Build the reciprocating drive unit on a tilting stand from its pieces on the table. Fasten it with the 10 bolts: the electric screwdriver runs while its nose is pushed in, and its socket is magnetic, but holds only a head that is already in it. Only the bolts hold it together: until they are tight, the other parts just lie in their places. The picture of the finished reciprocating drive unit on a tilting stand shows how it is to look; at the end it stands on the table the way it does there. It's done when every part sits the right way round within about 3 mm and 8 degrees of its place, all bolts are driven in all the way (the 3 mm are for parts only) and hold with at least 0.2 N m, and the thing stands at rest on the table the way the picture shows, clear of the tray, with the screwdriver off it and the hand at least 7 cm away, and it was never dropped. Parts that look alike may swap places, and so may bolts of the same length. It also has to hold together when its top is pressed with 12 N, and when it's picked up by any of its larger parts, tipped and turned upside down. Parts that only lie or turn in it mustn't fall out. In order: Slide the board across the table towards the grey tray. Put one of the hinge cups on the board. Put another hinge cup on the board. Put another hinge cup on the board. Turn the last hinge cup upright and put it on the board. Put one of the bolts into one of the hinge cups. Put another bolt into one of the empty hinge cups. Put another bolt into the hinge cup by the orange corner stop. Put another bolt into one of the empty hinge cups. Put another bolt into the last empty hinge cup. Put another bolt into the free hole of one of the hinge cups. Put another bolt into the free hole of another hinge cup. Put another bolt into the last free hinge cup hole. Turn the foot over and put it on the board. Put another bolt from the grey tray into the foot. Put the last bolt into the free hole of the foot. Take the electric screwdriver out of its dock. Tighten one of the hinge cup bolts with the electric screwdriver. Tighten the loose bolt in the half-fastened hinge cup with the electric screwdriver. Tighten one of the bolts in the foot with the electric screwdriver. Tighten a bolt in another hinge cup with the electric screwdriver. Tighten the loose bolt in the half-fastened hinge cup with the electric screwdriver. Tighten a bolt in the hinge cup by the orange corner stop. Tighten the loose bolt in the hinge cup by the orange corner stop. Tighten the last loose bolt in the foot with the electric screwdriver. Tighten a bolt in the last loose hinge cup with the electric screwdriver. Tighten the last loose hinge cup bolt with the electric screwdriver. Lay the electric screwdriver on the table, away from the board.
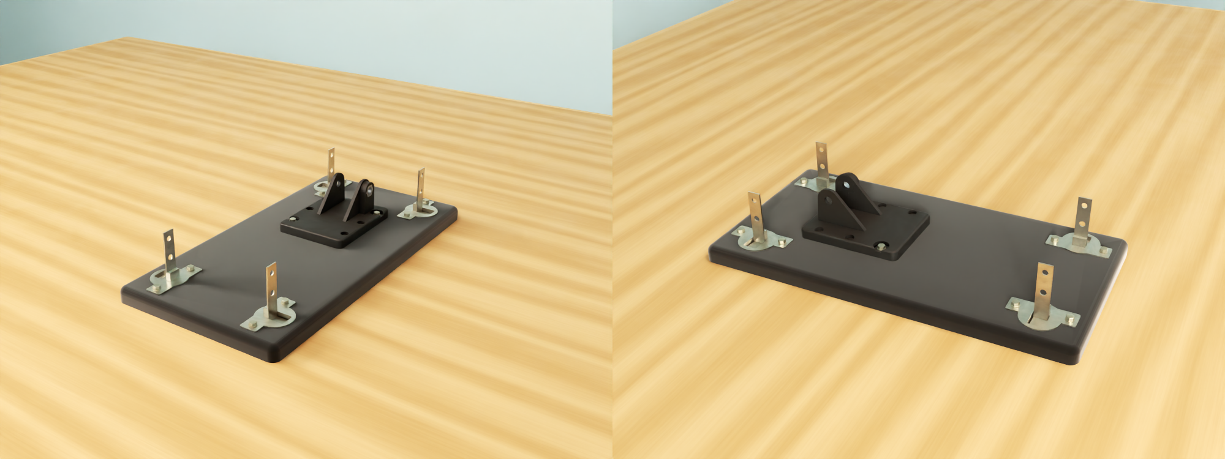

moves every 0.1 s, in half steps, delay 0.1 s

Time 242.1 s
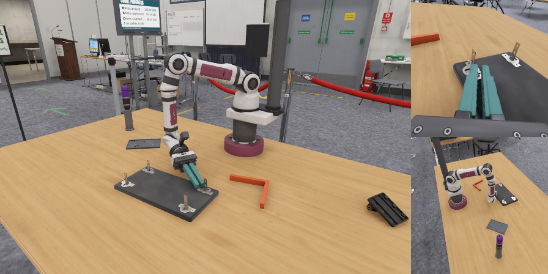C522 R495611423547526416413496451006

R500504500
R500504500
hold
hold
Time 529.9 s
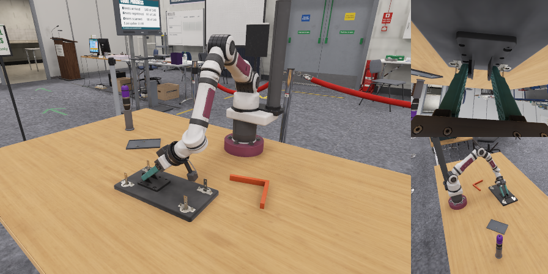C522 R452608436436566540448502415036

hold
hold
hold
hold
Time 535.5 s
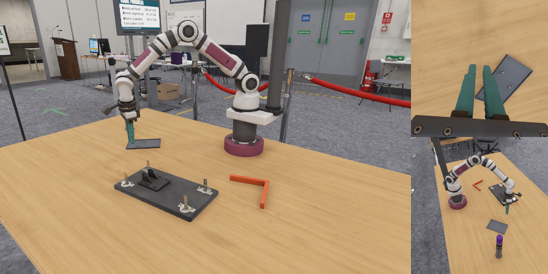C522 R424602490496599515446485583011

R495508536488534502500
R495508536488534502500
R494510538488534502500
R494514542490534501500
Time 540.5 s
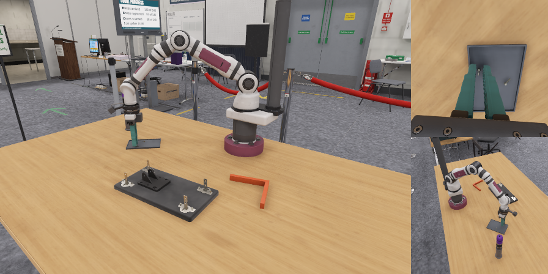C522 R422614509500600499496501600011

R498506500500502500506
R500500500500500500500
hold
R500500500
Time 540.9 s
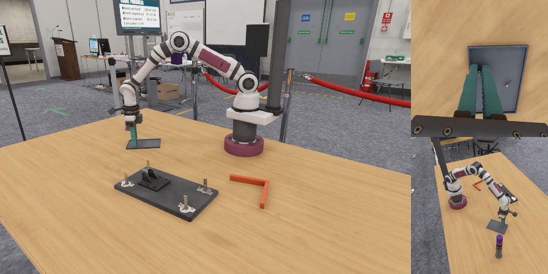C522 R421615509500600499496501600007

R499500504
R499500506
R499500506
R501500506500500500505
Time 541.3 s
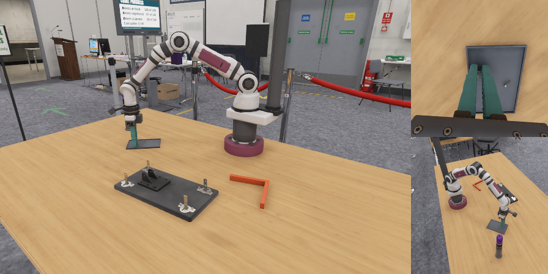C522 R421615510500600498496502600007

hold
hold
hold
hold
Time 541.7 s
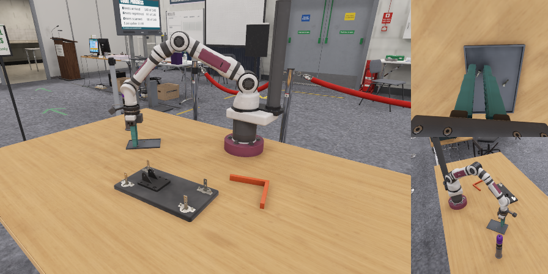C522 R421615511500600498496502600012

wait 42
R500502500498506498500
R498502502495518493500
R500504502494528489500
R500504502492530489500
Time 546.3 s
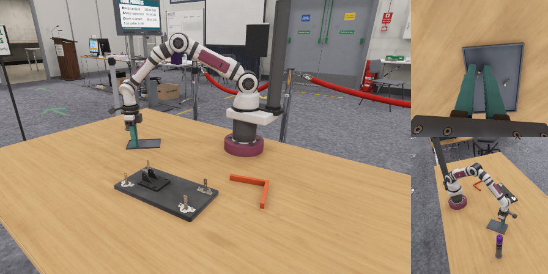C522 R421615511503600496505504600012

R498504502493522491488
R500502500497512495500
R500502500
hold
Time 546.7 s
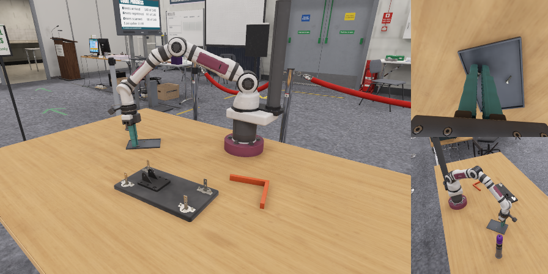C522 R421616511508599492519507598006

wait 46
R500500500
R500486500
R500468498500498502500
R501454490499496506500
R501448478497492510500
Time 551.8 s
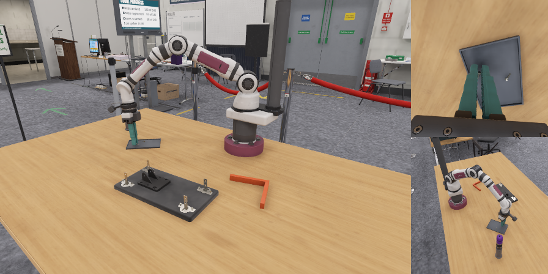C522 R421613511507599492519507598006

R503450466494486515500
R507456454489482521500
R507466451488480527500
R508476449488478527500
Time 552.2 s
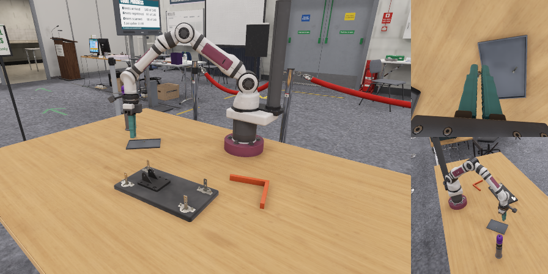C522 R422602504496599487509513599006

R508482449486478526500
R507484451486480526500
R511484453488480527500
R515486456488482525500
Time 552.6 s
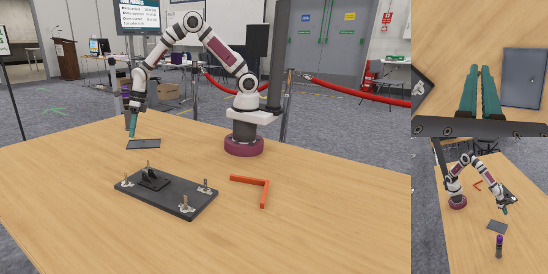C522 R424598493479595477490521597006

R514490462491484521500
R509494465491486519500
R509494469491486517500
R508494471494488515500
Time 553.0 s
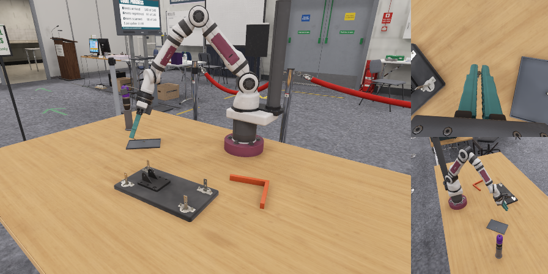C522 R426596485466588468474524593006

R508496471494488513500
R508498471494488513500
R510496473492488515500
R512494471491488517500
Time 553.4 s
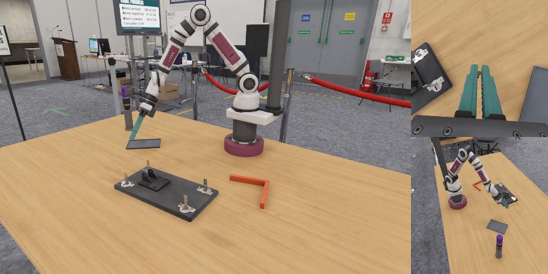C522 R428595479460583461463525590006

R513496470491488517500
R513498468493486517500
R517498464491484521500
R522496461491482523500
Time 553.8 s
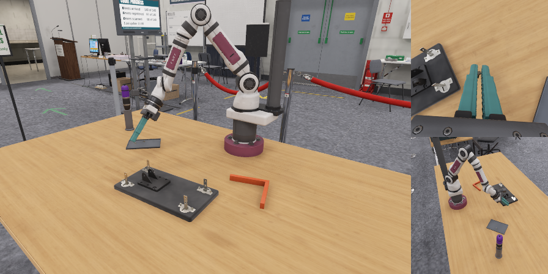C522 R431594472454575452452524584006

R524496459490480525500
R526496457488478527500
R529496456488478529500
R529496456488478529500
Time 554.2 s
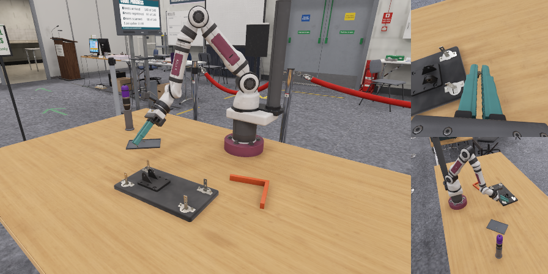C522 R436594464449562441437520575006

R531500456488478529500
R535502457488476529500
R536504459488476529500
R536506461486478528500
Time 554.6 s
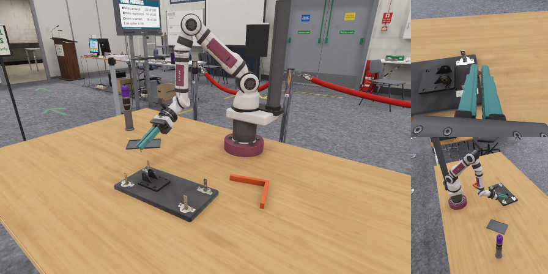C522 R442594455448546428423511563006

R538514461486478528500
R540522459488478529500
R540532463491482523500
R537542469491486517500
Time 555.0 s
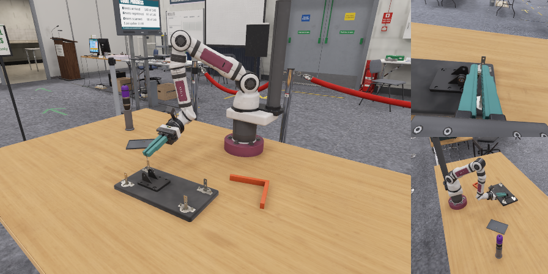C522 R450597446452528417413498549006

R525544481494490511500
R509538493
R502524498
hold
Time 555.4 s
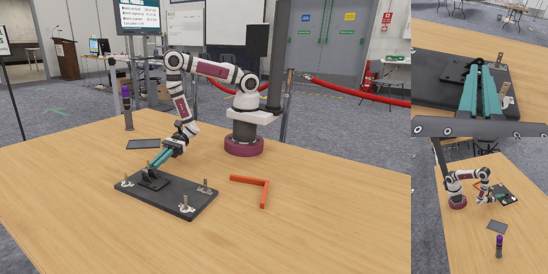C522 R455606442456520412410492543006

R500502500
hold
hold
hold
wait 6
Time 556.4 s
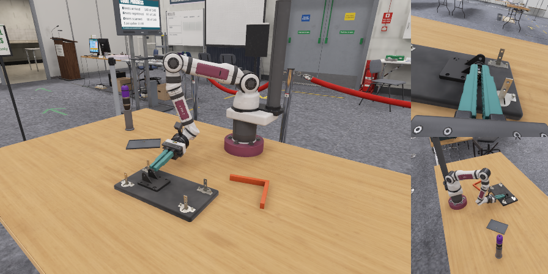C522 R455607442456521413410492543006

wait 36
R500502500
R498504500
R498506500
R500508500
R500508500
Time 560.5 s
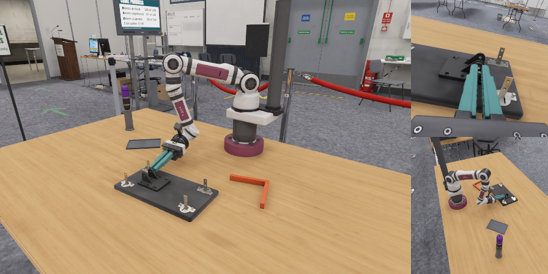C522 R455608441456521413410492543006

R500508500
R500506500
R500504500
hold
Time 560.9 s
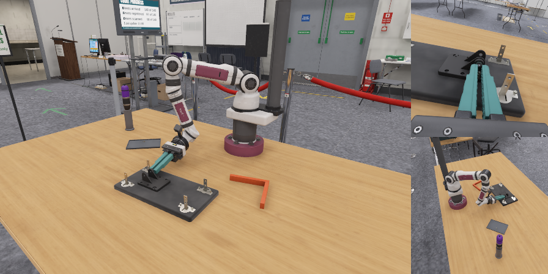C522 R455609441456521413410492543006

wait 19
R500502500
hold
R500504500
hold
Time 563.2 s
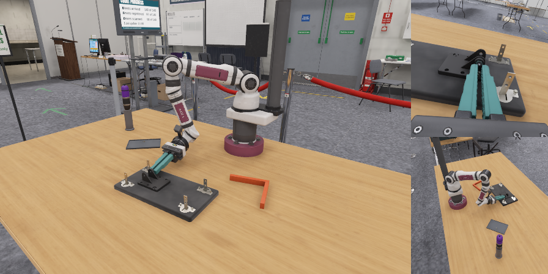C522 R455610441456521413410492543006

R500502500
hold
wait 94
R500500500500500500514
R500500500500500500505
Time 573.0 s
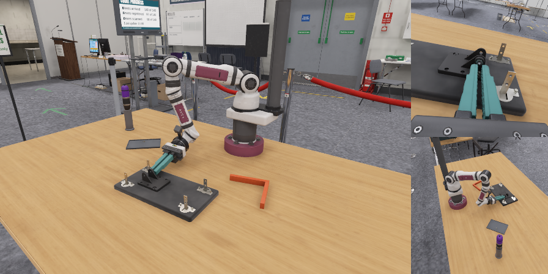C522 R455610441456521413410492543006

hold
hold
hold
hold
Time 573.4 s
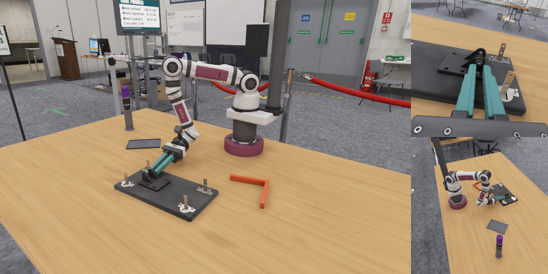C522 R455610441456521413410492543011

R500492502
R499476504502500500500
R499462510504498501500
R493454519510492501505
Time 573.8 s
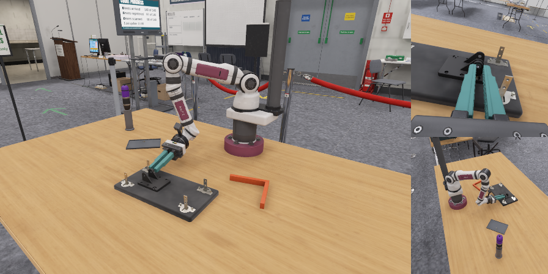C522 R455607442456522413410492543011

R487454530516488504500
R486464542521482505500
R485476548525480506497
R485484548529478506500
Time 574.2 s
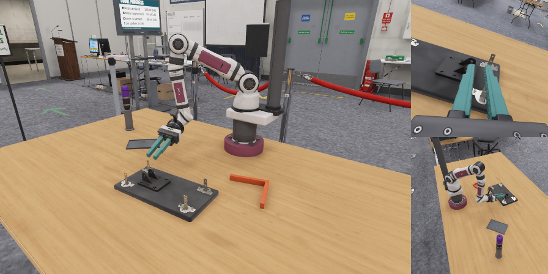C522 R452598450464532412407484532016

R485490548529478506500
R485494548529478506500
R485498548529478506500
R485500548531478509500
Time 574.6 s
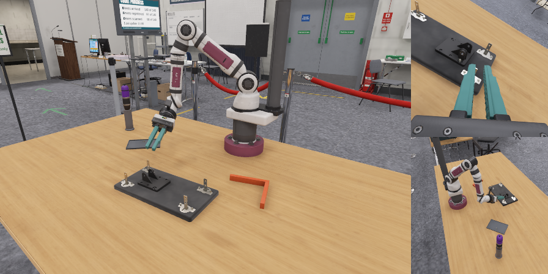C522 R449596460477549416404475512013

R485500548531478509500
R485502548529478506500
R485504550529480506500
R482504552529480506500
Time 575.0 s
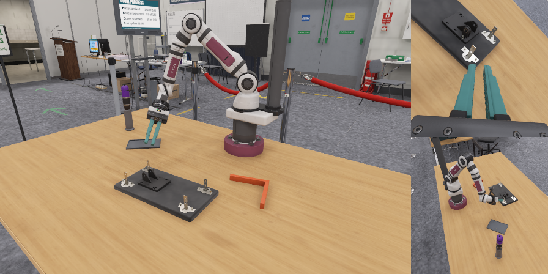C522 R446596471486565425405469490013

R482504554529478506500
R484504554529478506500
R484506552531478507500
R484506552531478507500
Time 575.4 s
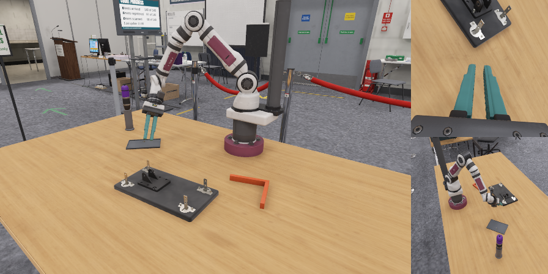C522 R442596483493579439410469469013

R485506550529478506500
R485506550529480506500
R483506550529480506500
R484508552531478507500
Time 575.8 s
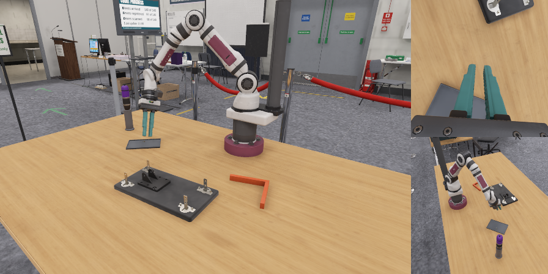C522 R438597494497590457418473449013

R484510552531478507500
R482510552531478507500
R482512552530478504500
R482514552530478504500
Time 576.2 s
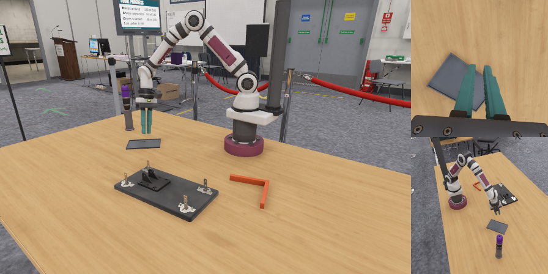C522 R434598505497597477429482432013

R480520554531478507500
R480528556531478507500
R480536552527480506500
R481546544521486505500
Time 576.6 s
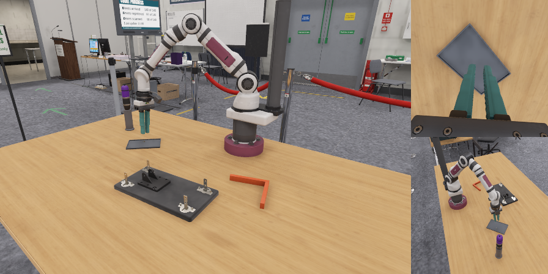C522 R430603517495600498441495419013

R487550530514490502500
R496546516508494501500
R501532506
R502516500
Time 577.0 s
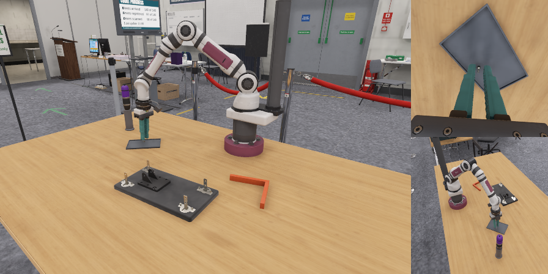C522 R428612522493600506447501415013

hold
hold
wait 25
R500502500
R500506500
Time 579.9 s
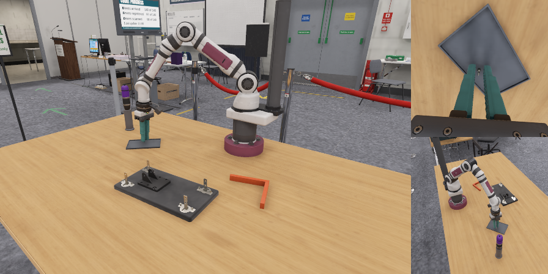C522 R428614522493600506447501415013

R500510500
R500512500
R500512500500500500487
hold
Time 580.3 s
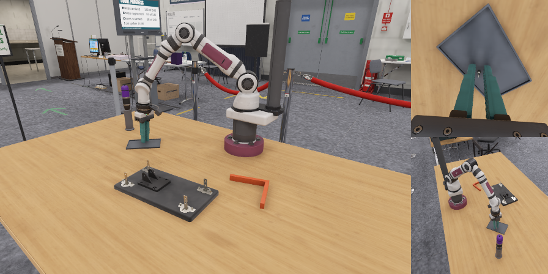C522 R428615522493600506447501415013

hold
hold
hold
hold
